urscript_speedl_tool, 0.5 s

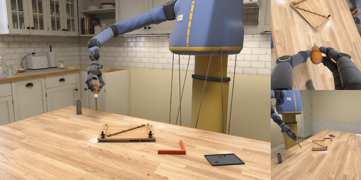R -276 307 1650, 8 83 -55, -75 -31 -59, 18, tips 0 -25 174, 15 19 177, -15 13 176. Base. Camera 523, 0 19 98, 100 0 0

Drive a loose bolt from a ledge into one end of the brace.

speedl(in_tool([0.091, -0.055, 0.117, -0.19, 0.43, 0.97]), a=5)
rq_move(249)
set_thumb([0.000, 0.000, 0.000])
set_index([0.000, 0.000, 0.000])
set_middle([0.000, 0.000, 0.000])
set_base([0.000, 0.000, 0.000])
